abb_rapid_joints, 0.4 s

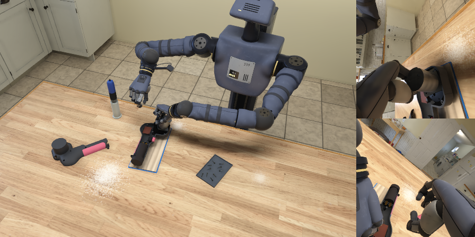R joints 42 73 -22 126 60 -69 35, 521 -311 197, 30 4 -95, 94 16 31, 14, tips 17 26 106, 17 68 108, 6 43 74, -10 41 66, -21 39 60. L joints 80 -4 -85 72 106 -48 -86, 479 -260 77, 38 -45 -81, 75 66 -2, 0, tips 16 -54 118, 22 -50 124, 6 -43 119, -10 -43 56, -21 -42 51. Torso joints 551. Base. Camera 1253 250 1016, -63 -33 -70, -47 88 0
T_ROB_R: MoveAbsJ [41.8,72.6,-22.4,125.9,59.7,-68.7,34.6], vmax, fine, tool0;
T_ROB_R: g_MoveTo 14.4;
T_ROB_R: Set_thumb [17.1,26.1,106.5];
T_ROB_R: Set_index [17.4,67.8,107.9];
T_ROB_R: Set_middle [6.3,43.2,73.9];
T_ROB_R: Set_ring [-9.6,40.5,66.0];
T_ROB_R: Set_little [-21.2,38.7,59.6];
T_ROB_L: MoveAbsJ [80.0,-3.7,-85.5,71.9,106.3,-47.6,-86.0], vmax, fine, tool0;
T_ROB_L: g_MoveTo 0.0;
T_ROB_L: Set_thumb [15.7,-54.1,117.8];
T_ROB_L: Set_index [22.3,-50.4,123.7];
T_ROB_L: Set_middle [5.8,-43.2,118.9];
T_ROB_L: Set_ring [-10.0,-43.4,55.8];
T_ROB_L: Set_little [-21.5,-42.0,50.6];
Set_torso [550.8];
Set_base [0.0,0.0,0.0];

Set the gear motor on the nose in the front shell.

T_ROB_R: MoveAbsJ [41.9,72.5,-22.4,126.0,59.8,-68.8,34.6], vmax, fine, tool0;
T_ROB_R: Set_thumb [17.1,26.2,106.4];
T_ROB_R: Set_index [17.4,67.9,108.0];
T_ROB_R: Set_middle [6.3,43.2,74.0];
T_ROB_R: Set_ring [-9.6,40.6,66.0];
T_ROB_R: Set_little [-21.1,38.6,59.6];
T_ROB_L: MoveAbsJ [79.5,-3.3,-85.9,72.3,106.0,-47.6,-86.1], vmax, fine, tool0;
T_ROB_L: g_MoveTo 35.9;
T_ROB_L: Set_thumb [15.9,-18.4,124.9];
T_ROB_L: Set_index [24.8,-78.7,125.9];
T_ROB_L: Set_middle [7.9,-79.6,125.9];
T_ROB_L: Set_ring [-9.9,-41.2,62.6];
T_ROB_L: Set_little [-21.0,-40.3,56.6];
